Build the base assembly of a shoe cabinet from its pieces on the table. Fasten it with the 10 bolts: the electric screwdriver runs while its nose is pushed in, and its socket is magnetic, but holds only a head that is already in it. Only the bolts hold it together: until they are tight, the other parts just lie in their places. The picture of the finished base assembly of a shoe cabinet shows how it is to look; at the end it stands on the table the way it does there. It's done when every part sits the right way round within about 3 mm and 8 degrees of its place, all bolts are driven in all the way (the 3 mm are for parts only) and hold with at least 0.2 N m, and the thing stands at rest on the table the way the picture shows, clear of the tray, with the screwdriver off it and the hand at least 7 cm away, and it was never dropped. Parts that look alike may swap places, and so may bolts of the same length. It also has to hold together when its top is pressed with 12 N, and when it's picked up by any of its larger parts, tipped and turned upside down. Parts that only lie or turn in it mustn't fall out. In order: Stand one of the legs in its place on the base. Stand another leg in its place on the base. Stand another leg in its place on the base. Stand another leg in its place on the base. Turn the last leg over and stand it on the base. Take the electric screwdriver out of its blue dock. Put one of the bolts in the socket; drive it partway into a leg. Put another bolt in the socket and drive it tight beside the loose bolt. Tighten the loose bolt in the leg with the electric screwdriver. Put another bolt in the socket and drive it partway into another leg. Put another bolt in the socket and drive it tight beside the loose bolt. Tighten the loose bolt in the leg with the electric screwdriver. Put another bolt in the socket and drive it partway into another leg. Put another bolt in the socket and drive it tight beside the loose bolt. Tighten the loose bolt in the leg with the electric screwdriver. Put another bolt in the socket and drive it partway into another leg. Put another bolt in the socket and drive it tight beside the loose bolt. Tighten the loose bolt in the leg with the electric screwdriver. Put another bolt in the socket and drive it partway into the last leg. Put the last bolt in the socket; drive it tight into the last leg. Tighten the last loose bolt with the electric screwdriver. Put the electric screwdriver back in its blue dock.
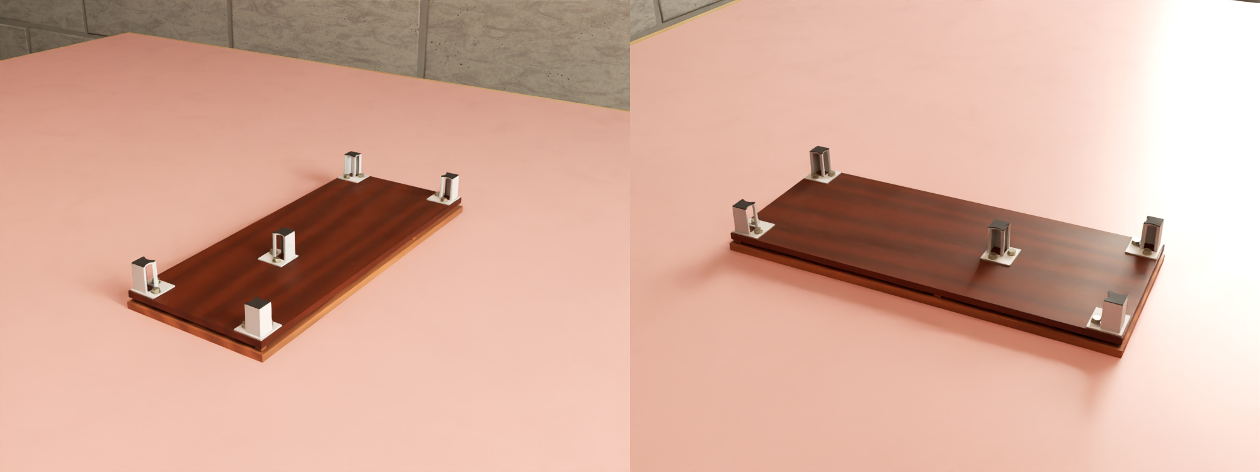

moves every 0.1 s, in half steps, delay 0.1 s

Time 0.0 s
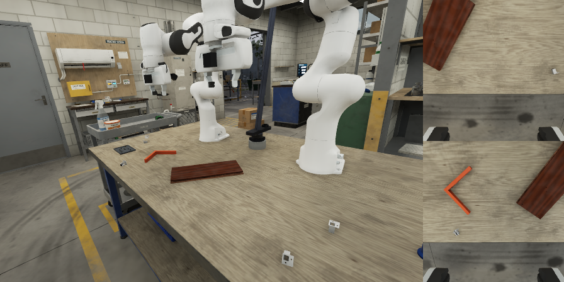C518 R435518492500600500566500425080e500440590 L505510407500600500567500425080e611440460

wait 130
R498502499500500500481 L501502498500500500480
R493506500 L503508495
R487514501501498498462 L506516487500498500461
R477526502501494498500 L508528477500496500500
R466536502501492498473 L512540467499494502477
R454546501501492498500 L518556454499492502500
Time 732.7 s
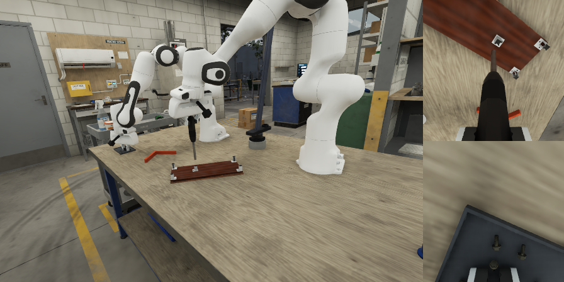C518 R356603552500600500409500541010e433468556 L473548462484597517425500433028e584442452

R500500500500500500504
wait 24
R500500500500500500495
hold
hold
hold
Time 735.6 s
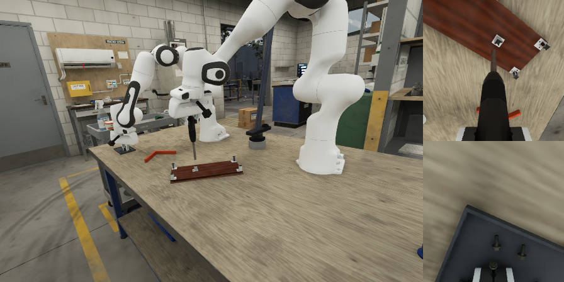C518 R356603552500600500409500541002e433468556 L473548462484597517425500433028e584442452

hold
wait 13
R500494500
R500486500e511494490
R506476494499498502500
R516470486496494502500e527476496
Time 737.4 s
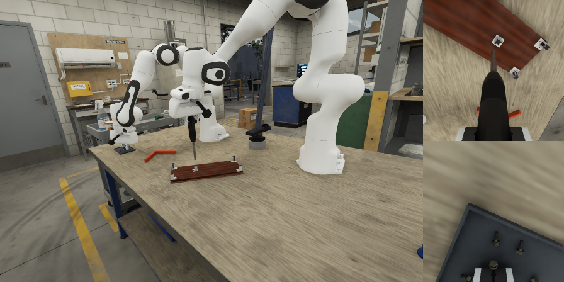C518 R356601552499600499408500540002e434467556 L473548462484597517425500433028e584442452

R530464476491490503500
R547464464485486505500
R564472453480480506500
R580484442474474507500
R589490436472472506500
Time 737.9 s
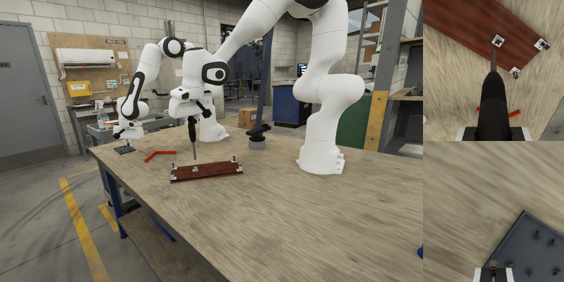C518 R370593542495598483403499525002e444457562 L473548462484597517425500433028e584442452

R591490433471472505500
R592488431470472502500
R592488431469472499500
R593488429468472498500
R595490431469472497500
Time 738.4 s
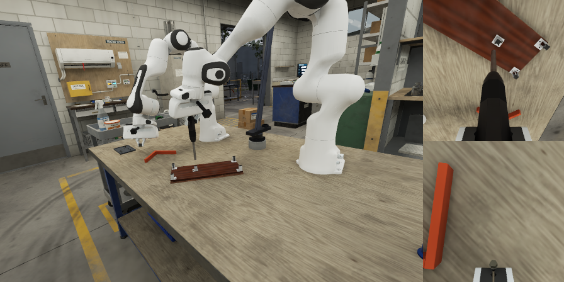C518 R394590524499590457400499500002e451451568 L473548462484597517425500433028e584442452

R597490432470470495500
R597488432468470494500
R597486432467470493500
R597486432468470491500
R594488432469470489500 L502496501500502500500
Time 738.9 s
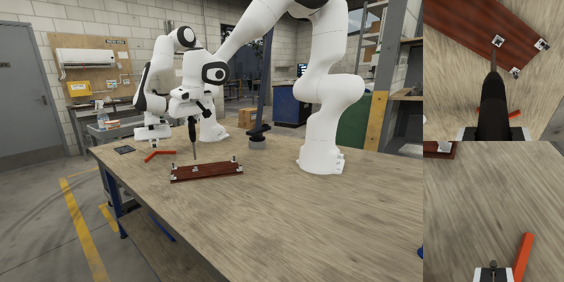C518 R420587507516575437404499474002e457448567 L473548462484597517425500433028e584442452

R595488435470470488500 L502488501
R596486433471472486500 L504474505500506500500
R596484433472472484500 L507458507500512500500
R596486433472470484500 L511444512500516500500
R593486434471470482500 L514430516502520501500
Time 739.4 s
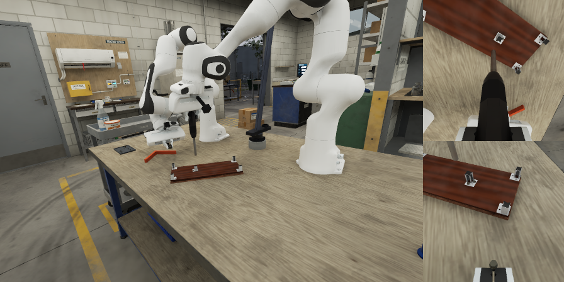C518 R445584490542555428414499450002e456449563 L475540463486597518420500440028e589441456

R593486434473470480500 L515432517502520501500
R595484435474472481500 L513446513500518500500
R591484437479476481500 L509470508500514500500
R584486440482480484500 L506490506500508500500
R567490448487484487500 L503504502
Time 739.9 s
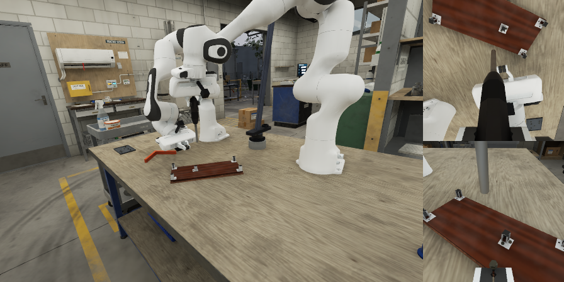C518 R468580474565532431427500431002e450456555 L478529467488597521412499452028e596440460

R553494455491490492500 L502508501
R533498467496496495500 L500508500
R523500479
R511502490
hold
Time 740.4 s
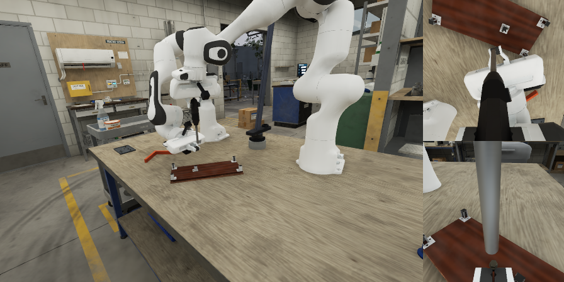C518 R477579467570527433431500428002e449459551 L478531467488597521412499452028e596440460

hold
R500500500
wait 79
L498506499
L497514498501500498500
L496518500
L496510500
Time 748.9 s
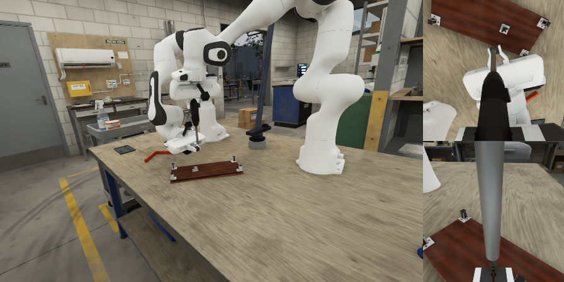C518 R477580466570527433431500428002e449459551 L477533467489597521412500452028e594440458

hold
hold
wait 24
L500500500
hold
L500502500
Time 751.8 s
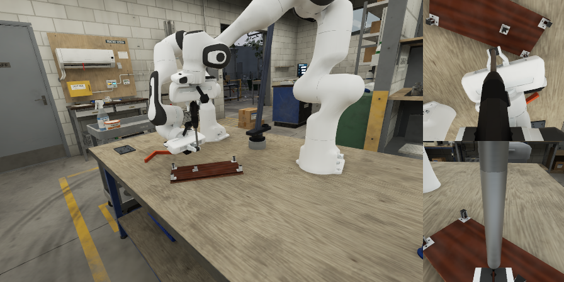C518 R477580466570527433431500428002e449459551 L477534467488597521412500452028e593440458

L500502500
L502502501
hold
L500500500
hold
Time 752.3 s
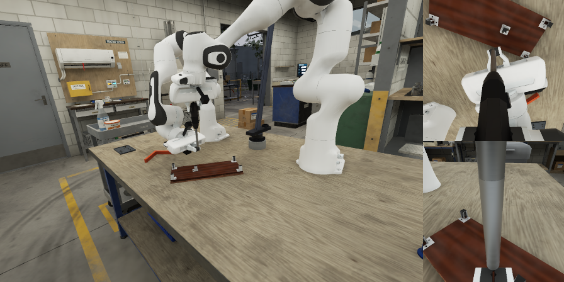C518 R477580466570527433431500428002e449459551 L477535467488597521412500452028e593441458

hold
L500500500502500501500
hold
hold
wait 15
L499500502502490501500
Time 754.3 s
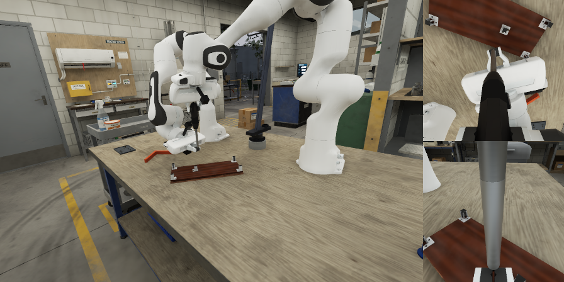C518 R477580466570527433431500428002e449459551 L477535467488597521412500452028e593441458

L499500502502476501500
L499500502500464500500
L499498502502456501500
L500498500502450501500
L500498500502446501500
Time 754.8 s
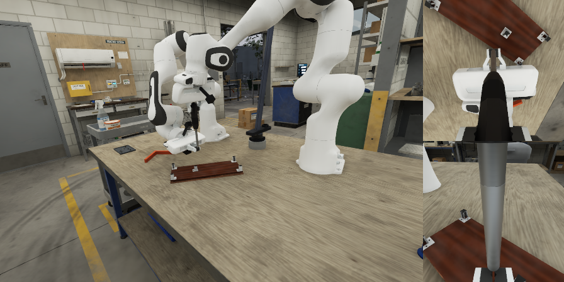C518 R477579466570527433431500428002e449459551 L477535467482597516430500428028e595440459

L500498500502444501500
L499496502502442501500
L499496502503442499500
L500496500503444499500
L498496499503446499500
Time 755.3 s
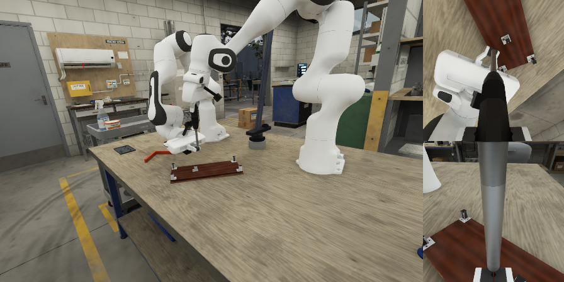C518 R477579466570527433431500428001e449459551 L477535467476597505476499403028e597440462

L499496502502446501500e502502516
L499498502503466499500
L499496502503498499500
L500498500503526499500
L499498502503544499500
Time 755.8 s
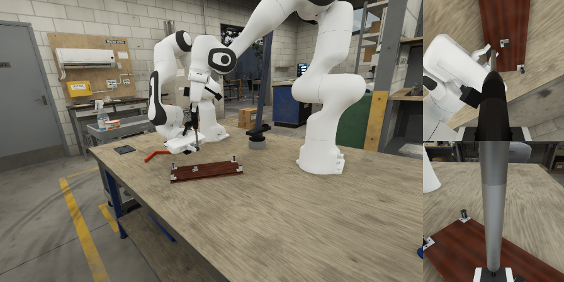C518 R477579466570527433431500428001e449459551 L477535467475597500498500400028e597440464

L500498500503554499500
L500498500503558499500
L502498501502558501500
L502498501500558500500
L500498500501558498500
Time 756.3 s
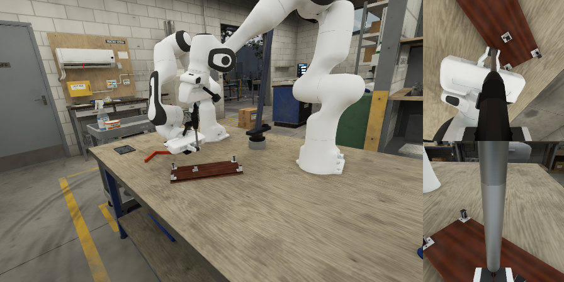C518 R477579466569527433431500428002e449459551 L477535467479597513447500415028e596440461

L500498500501558498500
L500498500500556500500
L502498501502552501500
L500498500500534500500
L500498500500514500500
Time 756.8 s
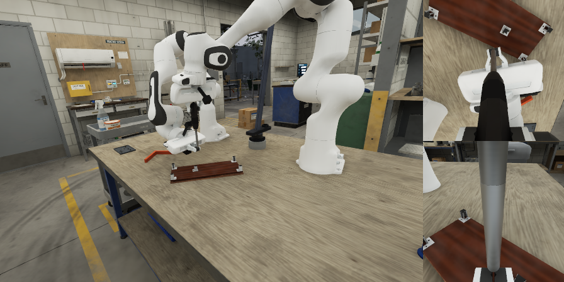C518 R477580466569527433431500428002e449459551 L477535467487597521415500448028e593441458

hold
hold
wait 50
R500500500500498500514 L500496500
R500500500500498500512
hold
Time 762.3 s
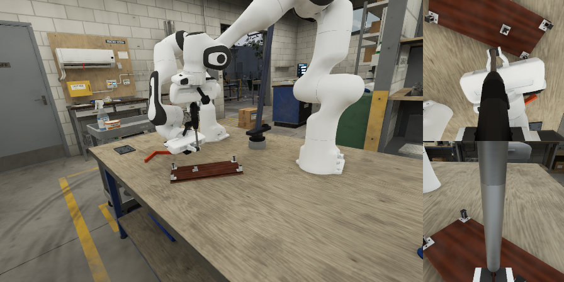C518 R477579466570527434431500427003e449459551 L477535467488597521414500449028e593441458

hold
L500498500
R495502504 L500492500
R486504507502498501500 L498488496
R474508507502492504500 L490488489500498500500
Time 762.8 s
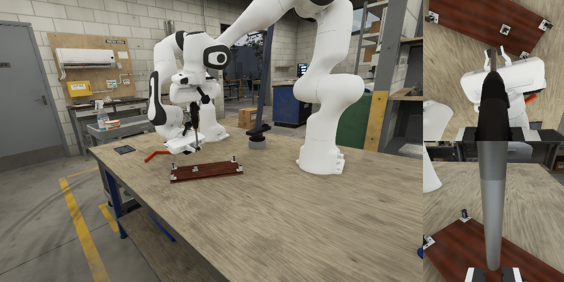C518 R477580466570527434431500427014e449459551 L477534467488597521414500449028e593440458

R466510502505482508500 L485492483500496500500
R454514494508470510500 L489496488
R444516483512460515500
R436522470510450521500
R434526462511444524500
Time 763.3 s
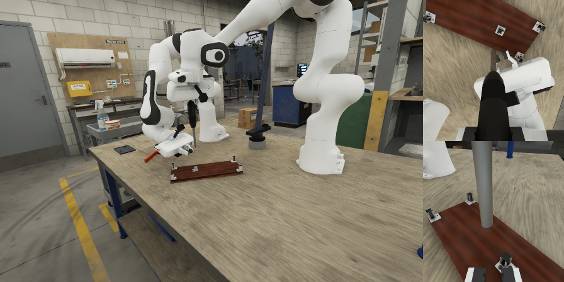C518 R465583465581538455452500412014e445464547 L475533464487597521415500447028e592441457

R438532463508448524500
R448536466505456522500 L498500496
R461538475504466517500 L483504479500496500500
R473538483502476511500 L466510461500492500500
R486534489500488507500 L452522445500488500500
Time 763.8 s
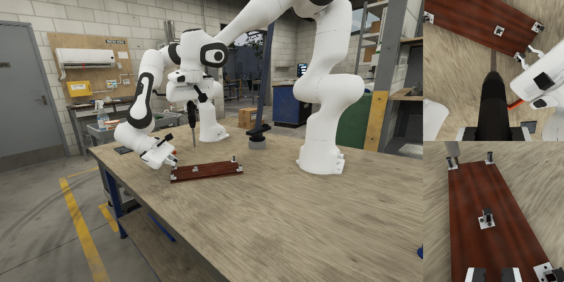C518 R452591457584553490489500401014e441476537 L473533463487597520416499446028e591441456

R494528494 L445532438502486501500
R499520497 L441540436502486501500
R501514498500500500500 L445542441499488502500
R501508498 L455542452499490502500
R501504498 L466540461499490502500
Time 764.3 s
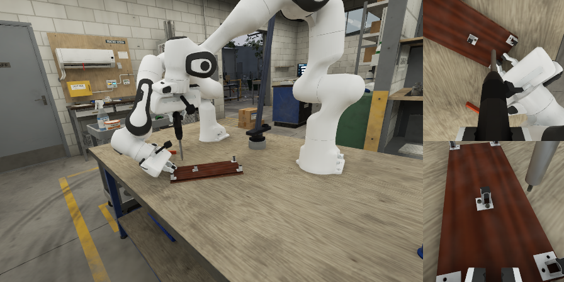C518 R450598455583556496495500400014e440482534 L458543446485597518423500436028e574447443

R500506500 L476534475
R500506500 L485526486500496500500
R500506500 L495518497
R500506500 L499512502
hold
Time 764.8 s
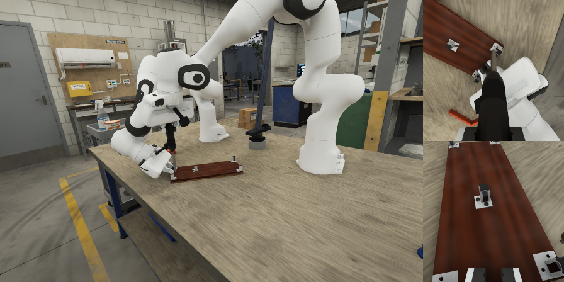C518 R450598455583556495495500400014e440482533 L454551441484597518426500433028e568450439

R501508503
hold
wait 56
L500502500
L497514501501500503500
L494530501
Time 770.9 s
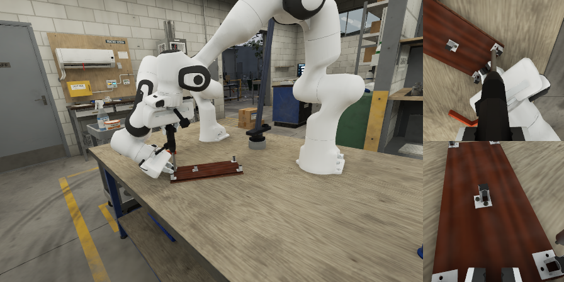C518 R450598455583556495495500400014e440483533 L454552441483597518426500433028e568451439

L496532502499500502500
L499518502
Le497500508
hold
hold
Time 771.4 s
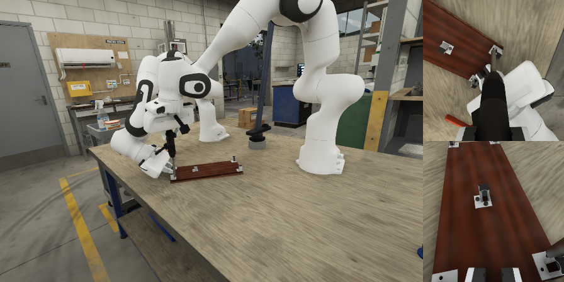C518 R450598455583556495495500400014e440483533 L453557442482597518426498433028e565452439

L500500500
hold
hold
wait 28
L498498499
L499496497
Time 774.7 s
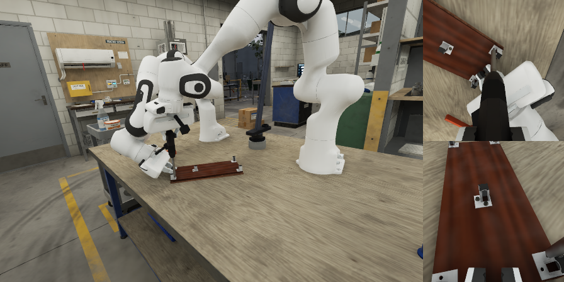C518 R450598455583556495495500400014e440483533 L453557442482597517426498433028e565452439

hold
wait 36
L500500500
L500504500
L500508500
L500506500
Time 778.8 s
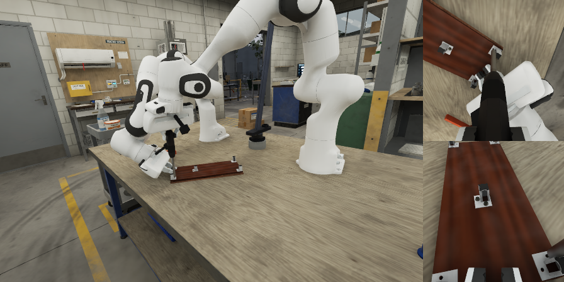C518 R450598455583556495495500400014e440483533 L453557442482597517426498433028e565452439

L500504500
L500502500
L500502500
L500502500
hold
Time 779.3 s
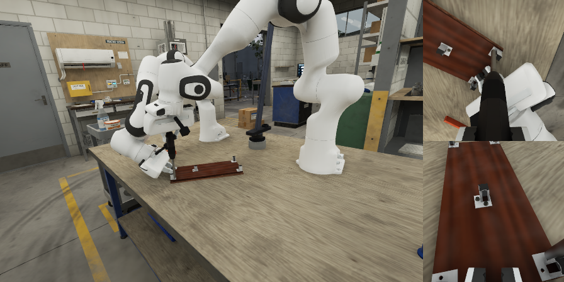C518 R450598455583556495495500400014e440483533 L453558442482597517426498433028e565453438

hold
hold
hold
hold
hold
hold
hold
hold
L500500500
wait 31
L500502500
L500506500
L500508500
L500510500
hold
hold
hold
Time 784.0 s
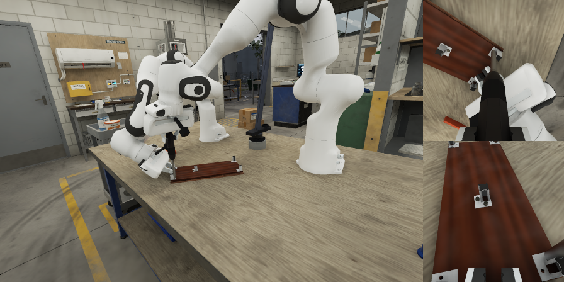C518 R450598455583556495495500400014e440483533 L453559442482597518426498433028e564453438

L503508499500500500500
hold
hold
hold
hold
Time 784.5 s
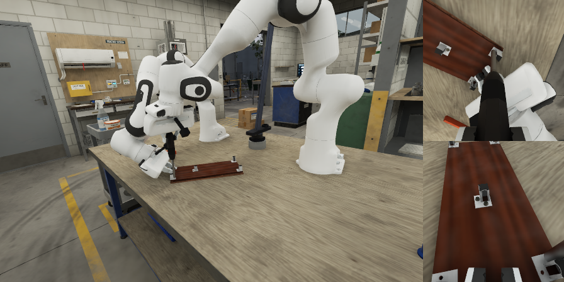C518 R450598455583556495495500400014e440483533 L453559442481597518426498433029e564453438

hold
hold
L501504498
L501502498
L501500498
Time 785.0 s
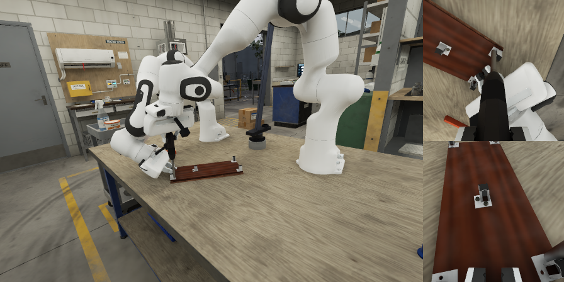C518 R450598455583556495495500400014e440483533 L453559442481597518426498433029e564453438

L500500500
hold
hold
hold
hold
hold
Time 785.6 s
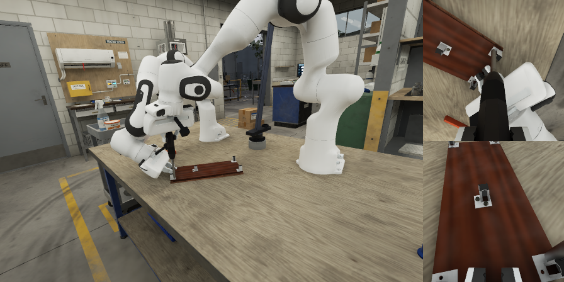C518 R450598455583556495495500400014e440483533 L453559442482597518426498433029e564453438

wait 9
L503506499
L503508499
L503512499
L500510500
hold
hold
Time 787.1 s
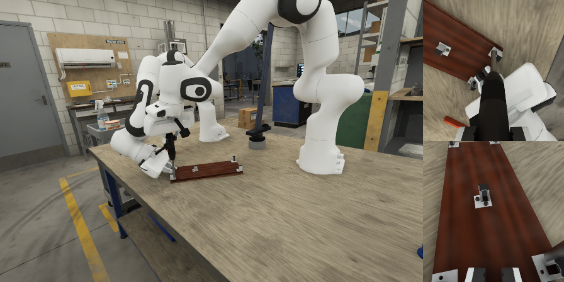C518 R450598455583556495495500400014e440483533 L453559442481597518426498433029e564453438

L503504499
L503500499
L501498498
L501498498
hold
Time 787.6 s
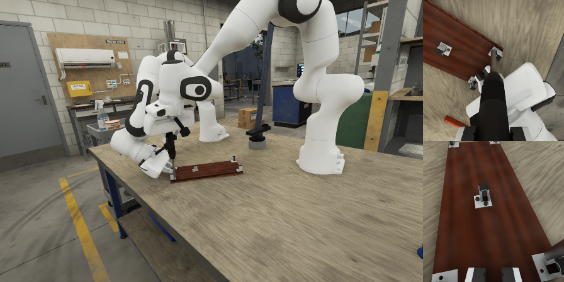C518 R450598455583556495495500400014e440483533 L453559441482597518426498433030e565453438

hold
hold
hold
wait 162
L500496500
L500494500
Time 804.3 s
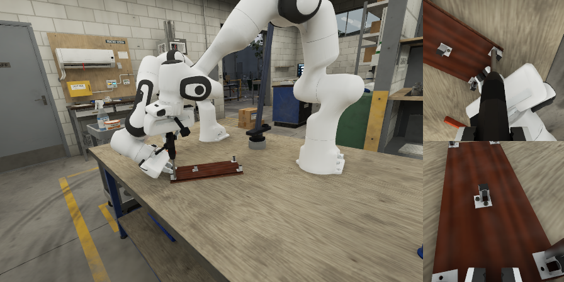C518 R450598455583556495495500400014e440483533 L453559441482597518426498433030e565453438

L500490500
L500486500501500498500
L500476500
L501464498
R502502504 L503456499
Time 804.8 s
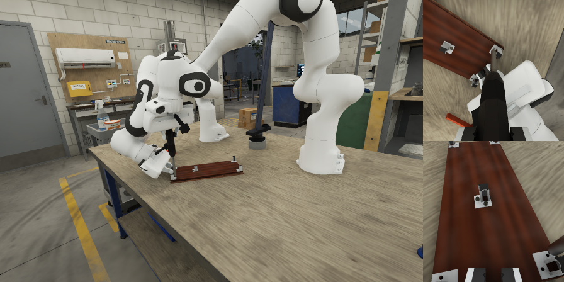C518 R450598455583556495495500400014e440483533 L453555441483597518426499433030e566452439

R501494506 L502456501
R492478509 L501464503
R480464513500502500503 L499472502
R462456525500506504500 L500484500
R448458540500510507500
